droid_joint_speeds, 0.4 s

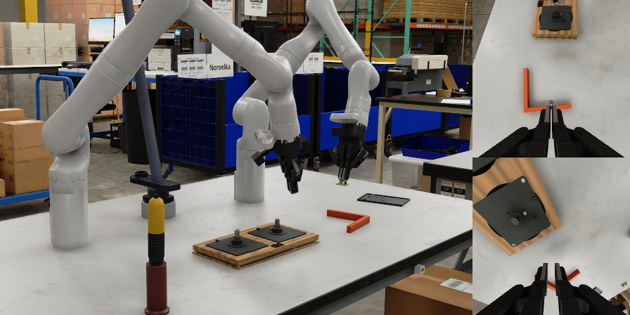R joints 33 40 -19 87 -6 45 17, 398 133 903, -9 32 -94, -86 45 24, 11. L joints -74 41 -63 120 13 41 94, 390 378 895, 11 -44 -89, -99 -9 -8, 2. Camera 1469 -1156 1275, -69 70 -18, 71 71 1

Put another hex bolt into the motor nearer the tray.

[0.06, -0.01, 0.20, -0.02, -0.51, -0.04, -0.98, 0.87, 0.17, 0.02, -0.09, 0.21, -0.34, -0.33, -0.34, 1.00]
